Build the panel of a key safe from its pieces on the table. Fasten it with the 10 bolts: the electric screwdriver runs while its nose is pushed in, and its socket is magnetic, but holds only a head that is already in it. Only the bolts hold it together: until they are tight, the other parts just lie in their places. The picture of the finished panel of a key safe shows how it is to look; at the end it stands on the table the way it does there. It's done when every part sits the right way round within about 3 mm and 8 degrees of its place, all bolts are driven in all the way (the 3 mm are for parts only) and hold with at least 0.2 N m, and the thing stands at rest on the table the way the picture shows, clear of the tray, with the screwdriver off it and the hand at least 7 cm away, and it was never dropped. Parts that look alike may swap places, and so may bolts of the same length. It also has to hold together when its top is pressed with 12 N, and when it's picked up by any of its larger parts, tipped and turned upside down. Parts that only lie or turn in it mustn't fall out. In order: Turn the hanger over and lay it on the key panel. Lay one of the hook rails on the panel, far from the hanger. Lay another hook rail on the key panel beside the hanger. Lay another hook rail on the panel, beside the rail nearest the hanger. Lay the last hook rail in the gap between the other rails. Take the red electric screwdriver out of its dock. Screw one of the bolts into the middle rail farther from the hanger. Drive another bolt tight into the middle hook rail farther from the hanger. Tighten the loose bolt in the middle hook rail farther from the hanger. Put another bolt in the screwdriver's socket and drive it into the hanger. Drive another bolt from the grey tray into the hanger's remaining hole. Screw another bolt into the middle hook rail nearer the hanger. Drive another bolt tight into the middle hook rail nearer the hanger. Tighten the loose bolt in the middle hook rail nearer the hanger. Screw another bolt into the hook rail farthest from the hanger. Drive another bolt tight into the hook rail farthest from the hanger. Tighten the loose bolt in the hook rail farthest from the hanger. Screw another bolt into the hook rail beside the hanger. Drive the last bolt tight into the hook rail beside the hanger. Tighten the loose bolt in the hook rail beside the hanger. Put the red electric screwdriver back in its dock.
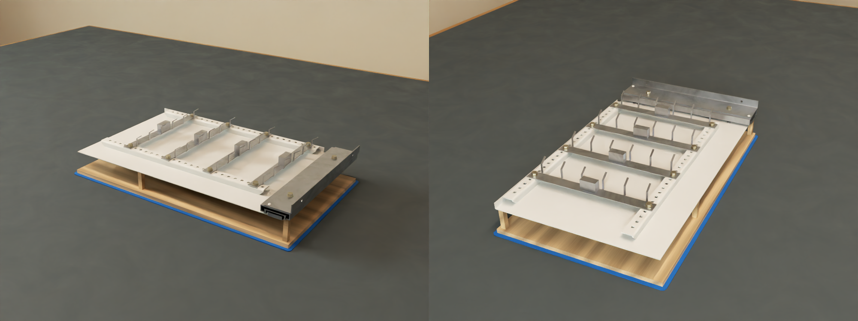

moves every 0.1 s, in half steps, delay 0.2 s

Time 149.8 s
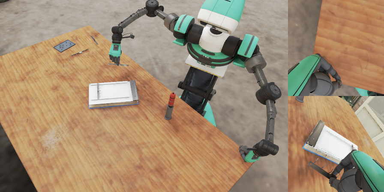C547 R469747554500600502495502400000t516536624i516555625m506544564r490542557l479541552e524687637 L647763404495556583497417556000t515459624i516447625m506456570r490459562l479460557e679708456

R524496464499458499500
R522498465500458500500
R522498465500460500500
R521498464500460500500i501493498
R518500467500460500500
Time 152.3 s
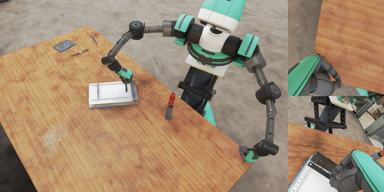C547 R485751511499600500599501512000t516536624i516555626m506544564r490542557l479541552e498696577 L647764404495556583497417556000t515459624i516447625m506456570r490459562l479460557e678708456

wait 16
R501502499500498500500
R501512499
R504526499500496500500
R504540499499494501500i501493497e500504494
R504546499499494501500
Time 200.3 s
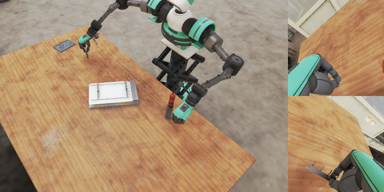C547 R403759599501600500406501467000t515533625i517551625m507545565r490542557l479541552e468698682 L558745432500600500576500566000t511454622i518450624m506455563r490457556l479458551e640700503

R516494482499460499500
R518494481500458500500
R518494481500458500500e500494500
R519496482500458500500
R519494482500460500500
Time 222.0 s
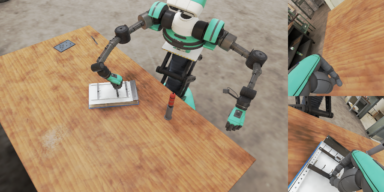C547 R470760508499600500599501514000t515538625i516556626m507545564r490542557l479541552e476705577 L626745423500600500549500587000t510444618i520463618m506455563r490457556l479458551e680700518

hold
R501498501500502503500
R503498503500506503500i502492497e488494514
R501500504500508500500
Ri501492497
R501500501500502500500t502508497
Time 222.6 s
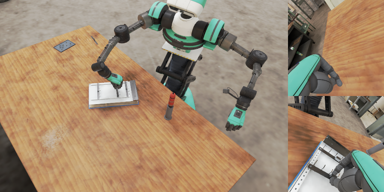C547 R470760509498600501599502512000t515538625i516556626m507545564r490542557l479541552e475705578 L626745423500600500549500587000t510444618i520463618m506455563r490457556l479458551e680700518

R501498499
hold
Rt501508498
hold
hold
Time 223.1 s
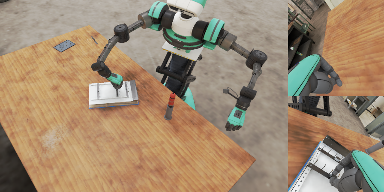C547 R470760509498600501599502510000t516538624i516556626m507545564r490542557l479541552e474704579 L626745423500600500549500587000t510444618i520463618m506455563r490457556l479458551e680700518

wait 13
R500500500
hold
R500504500
hold
R500502500
hold
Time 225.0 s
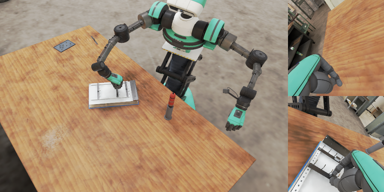C547 R470761509498600501599502510000t515538625i516556626m507545564r490542557l479541552e474705579 L626745423500600500549500587000t510444618i520463618m506455563r490457556l479458551e680700518

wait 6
R499500501t500506498i501494498
Rt500502500i500498500
Rt500499500i500501500
Rt500498500i500501500
Ri500502499
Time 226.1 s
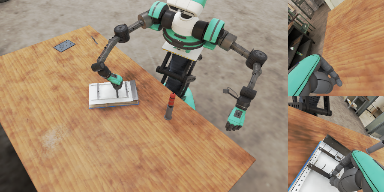C547 R470761509498600501599502510000t515537625i516557626m507545564r490542557l479541552e474705579 L626745423500600500549500587000t510444618i520463618m506455563r490457556l479458551e680700518

Rt501498500i500503500
Rt500494500i499506500m500500502r500499502l500499501
Rt500494500i499506500m500501504r500499504l500499504
Rm500499507l500499503
Rm499500504
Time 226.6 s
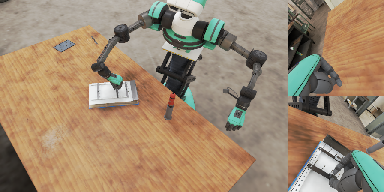C547 R470761509498600501599502510005t515533625i516561626m507545565r490541558l479541552e474705579 L626745423500600500549500587000t510444618i520463618m506455563r490457556l479458551e680700518

Rr500500502l500498503
Rm499500502r500500502
R500498500m500500502
R500496500m500500502r500500502l500500502
R500490500m500500502r500500502
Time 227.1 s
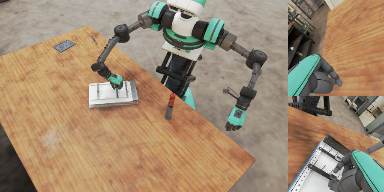C547 R470761509498600501599502510010t515529625i515564625m506544571r490541563l479538557e474705579 L626745423500600500549500587000t510444618i520463618m506455563r490457556l479458551e680700518

R500478500r500499503l500501502
R500468500
R500460500m500500501
R501462501
R501476501
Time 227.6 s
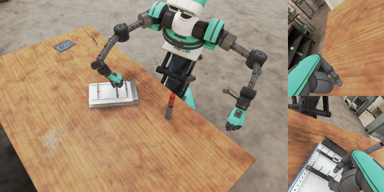C547 R470757509498600500599502510010t515529625i515565625m506544573r490540566l479539560e474703579 L626745423500600500549500587000t510444618i520463618m506455563r490457556l479458551e680700518

R500490500
hold
hold
hold
hold
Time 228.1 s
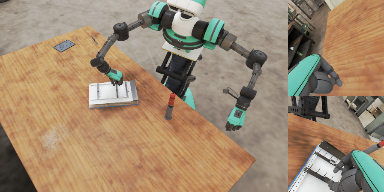C547 R470752509498600501599502510010t515529625i515565625m506544574r490540566l479539560e473701579 L626745423500600500549500587000t510444618i520463618m506455563r490457556l479458551e680700518

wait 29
R501498501
R501488501
R500476506500502500500
R492462521500510500500
R483462543500520500500e454486568
R471470568500534500500
R464484588499544499500
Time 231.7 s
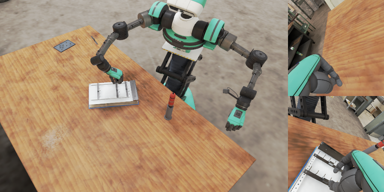C547 R470748510498600501600502508010t515529625i515565625m506544574r490540566l479539560e471700582 L626745423500600500549500587000t510444618i520463618m506455563r490457556l479458551e680700518

R460490598499548499500
R460492598500550497500
R460490595501550499500
R461492593501550499500
R464492594500550500500
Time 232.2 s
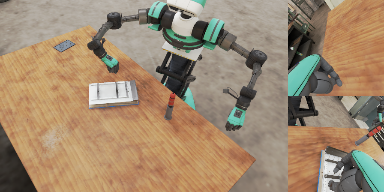C547 R461744531498600501596502472010t515529625i515565625m506544574r490540566l479539560e459699613 L626745424499600500549500587000t510444618i520463618m506455563r490457556l479458551e680700518

R463492592499550499500
R461490593499548499500
R461490593501548499500
R461492596501550499500
R460498598500550500500e550474598
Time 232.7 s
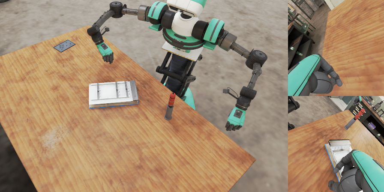C547 R452742554499600501575502434010t515529625i515565625m506544574r490540566l479539560e461695645 L626745424499600500549500587000t510444618i520463618m506455563r490457556l479458551e680700518

R460502598500550500500
R463502595500548500500
R463500595500548500500e561478574
R464506596500548500500
R463508595500550500500
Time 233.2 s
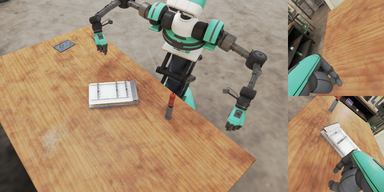C547 R442741578499600502540502408010t515529625i515565625m506544574r490540566l479539560e474688669 L626745423499600500549500587000t510444618i520463618m506455563r490457556l479458551e680701518

R461516596501550499500
R459514593500548500500
R458516596500548500500
R460518595500548500500
R461520593500548500500
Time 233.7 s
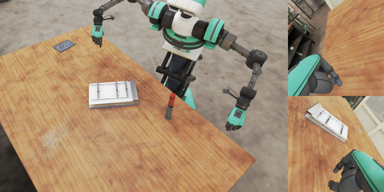C547 R434743600501600501502501400010t515529625i515565625m506544574r490540566l479539560e490683683 L626745424500600500549500587000t510444618i520463618m506455563r490457556l479458551e680700518

R463520592501548501500
R463522595501548501500
R463522595500548500500
R461520596500548500500
R460522595501548501500
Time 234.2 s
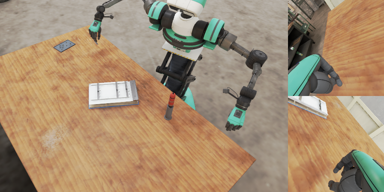C547 R423749626501600501457501410010t515529625i515565625m506544574r490540566l479539560e501680689 L626745424500600500549500587000t510444618i520463618m506455563r490457556l479458551e680700518

R461524593503548500500
R463524592500548500500
R464520588500546500500
R472516573501538501500
R480512552501526501500
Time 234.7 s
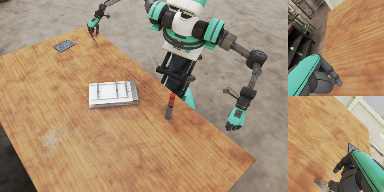C547 R414754647502600501426502433010t515529625i515565625m506544574r490540566l479539560e505677690 L626745424500600500549500587000t510444618i520463618m506455563r490457556l479458551e680700518

R489506527501514501500
hold
hold
hold
hold
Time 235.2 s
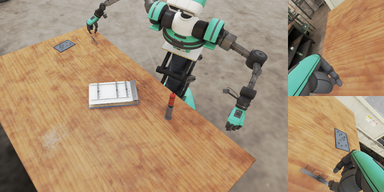C547 R409757661501600500412501453010t515529625i515565625m506544574r490540566l479539560e504676690 L626745424500600500549500587000t510444618i520463618m506455563r490457556l479458551e680700518

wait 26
R501506499
R503518497
R504534493501500499500
R506548492
R503550492
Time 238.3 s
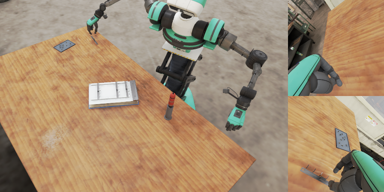C547 R409759661501600500412501453010t515529625i515565625m506544574r490540566l479539560e504676689 L626745424500600500549500587000t510444618i520463618m506455563r490457556l479458551e680700518

R502542496500498500500
R500530500
R501520501500500500500
R500512500
hold
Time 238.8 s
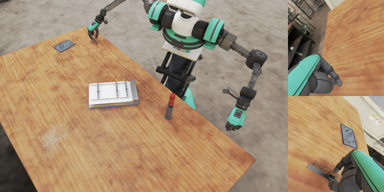C547 R410769659502600501412502452010t515529625i515565625m506544574r490540566l479539560e501680689 L626745424500600500549500587000t510444618i520463618m506455563r490457556l479458551e680700518

hold
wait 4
R500500500
R500502500
hold
R500502500
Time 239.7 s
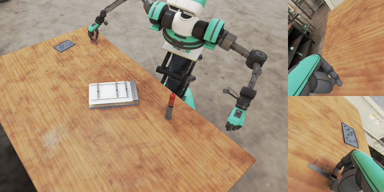C547 R409771659502600501412502452010t515529625i515565625m506544574r490540566l479539560e500680689 L626745424500600500549500587000t510444618i520463618m506455563r490457556l479458551e680700518

Rt500503500i500498500
Rt500506500i500495500
hold
Rt500506500i501494500
Rt500506500i501494500
Rt500505500i501494500
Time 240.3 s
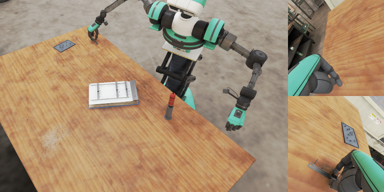C547 R409771659502600501412502452004t515534625i515561626m506544574r490540566l479539560e500681689 L626745424500600500549500587000t510444618i520463618m506455563r490457556l479458551e680700518

Rt500506500i501494500
Rt500504499i500495499
Rt500508497i501492497m500500498r500501498l500500498
Rt501508496i502491496m500500497r500500497l501500497
Rt501511497i502489497
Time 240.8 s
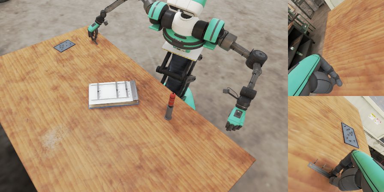C547 R409771659502600501412502452000t515538626i516557627m506544574r490540566l479539560e500680689 L626745424500600500549500587000t510444618i520463618m506455563r490457556l479458551e680700518

Rm500500497r500500497l501501497
Ri501489497m500500497r500500497
R500502500m500500497l500500498
Rm500500497r500500497l500500498
Rm500500497l500500498
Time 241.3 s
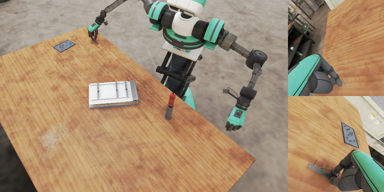C547 R410771659502600501412502452000t515539625i516556627m506544570r490540562l479540556e500681689 L626745424500600500549500587000t510444618i520463618m506455563r490457556l479458551e680700518

Rm500500497r500501498
Rr500501498l500501498
hold
Rm500500499r499501499
Rr499501499
hold
Re515532510
Rr500501500
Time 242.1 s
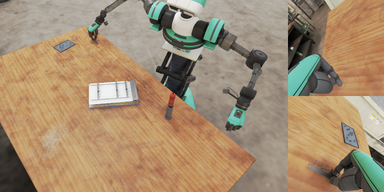C547 R410771659502600501412502452000t515538625i516556626m506544565r490542558l479541552e500681689 L626745424500600500549500587000t510444618i520463618m506455563r490457556l479458551e680700518

hold
hold
hold
Rt502511497
hold
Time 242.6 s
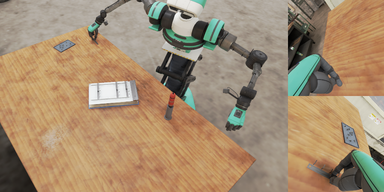C547 R410771659502600501412502452000t515538625i516556626m506544565r490543557l479541552e502684690 L626745423500600500549500587000t510444618i520463618m506455563r490457556l479458551e680700518

hold
Rt502511496
hold
hold
Ri502490497
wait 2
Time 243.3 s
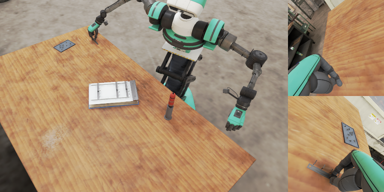C547 R409771659502600501412502452000t515538625i516556626m506544565r490543557l479541552e502684690 L626745424500600500549500587000t510444618i520463618m506455563r490457556l479458551e680700518

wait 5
Rt502511497
hold
hold
hold
hold
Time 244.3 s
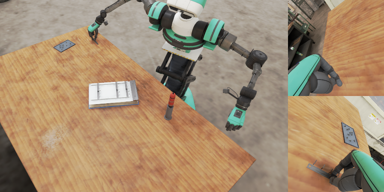C547 R409771659502600501412502452000t515538625i516556627m506544565r490543557l479541552e502684690 L626745424500600500549500587000t510444618i520463618m506455563r490457556l479458551e680700518

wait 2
R501492499
R500478497
R498462489500490500500
R498452477500478500500
R500458467500468500500
R501474460500462500500
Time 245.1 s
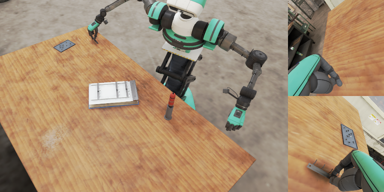C547 R410768659502600501413502450000t515539625i517556627m506544564r490543557l479541552e503683690 L626745424500600500549500587000t510444618i520463618m506455563r490457556l479458551e680700518

R501486458499460499500
R499490458499460499500
R499492458500460500500
R500492456500460500500
R501492458500460500500
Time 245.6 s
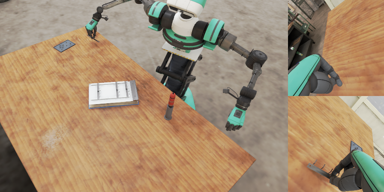C547 R410761649502600502433502426000t515539625i517556627m506544564r490543557l479541552e501689690 L626745424500600500549500587000t510444618i520463618m506455563r490457556l479458551e680700518

R501492458499460499500t502511497
R501492458499460499500
R499492458500460500500
R500490459500460500500
R500490459500462500500
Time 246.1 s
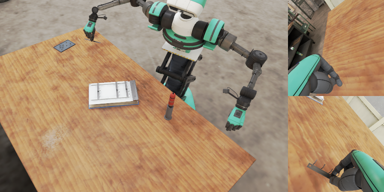C547 R410759638501600502463502407000t515539625i517557627m506544564r490543557l479541552e493694686 L626745424500600500549500587000t510444618i520463618m506455563r490457556l479458551e680700518

R501490458500462500500
R499492458500460500500
R499492458500460500500
R500492456500460500500
R501492458500460500500
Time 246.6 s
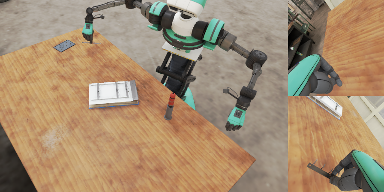C547 R410757628500600502497502400000t516539625i517557627m506544564r490543557l479541552e484695680 L626745424500600500549500587000t510444618i520463618m506455563r490457556l479458551e680700518

R501490458500460500500
R500492459500460500500
R499492460500460500500
R500492462501460499500
R501490460501462499500
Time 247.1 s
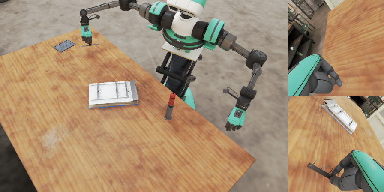C547 R410755617499600502532502405000t516539625i517557627m506544564r490543557l479541552e474695670 L626745424500600500549500587000t510444618i520463618m506455563r490457556l479458551e680700518

R501490458500462500500
R501490458500460500500
R500490456500460500500
R500492456500460500500
R500492456500460500500
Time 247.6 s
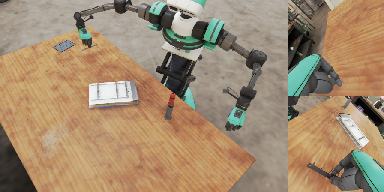C547 R410753607499600502562502422000t516539625i517557627m506544564r490543557l479541552e466694657 L626745424500600500549500587000t510444618i520463618m506455563r490457556l479458551e680700518

R500492459500460500500
R500492465500466500500
R500496473501476499500
R499498484503486500500t503510496
hold
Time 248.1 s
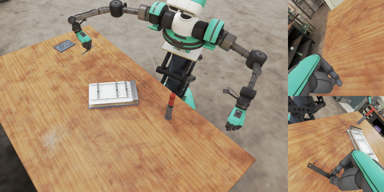C547 R409751597499600501585501447000t516539625i517557627m506544564r490543557l479541552e460694642 L626745423500600500549500587000t510444618i520463618m506455563r490457556l479458551e680700518

hold
R501498501t501510497
hold
hold
hold
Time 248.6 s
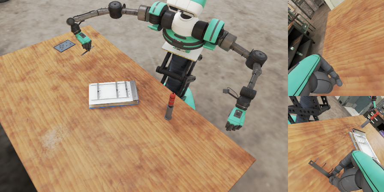C547 R409750595499600502588502453000t517539625i517557627m506544564r490543557l479541552e459694638 L626745424500600500549500587000t510444618i520463618m506455563r490457556l479458551e680700518

hold
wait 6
Rt500510497
hold
Ri501489496
Rt501510497
